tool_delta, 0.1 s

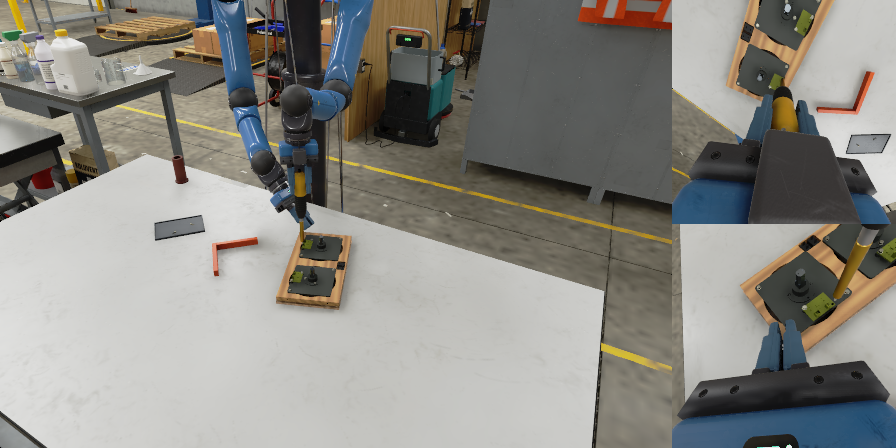R -81 733 1108, 59 67 -45, -60 -1 -80, 8. L -90 565 1021, 2 99 -14, -99 0 -14, 31. Base. Camera 791, 0 55 83, 100 -1 0

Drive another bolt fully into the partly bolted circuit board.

R500500499500500500501 L500499505500500500469 B500500500
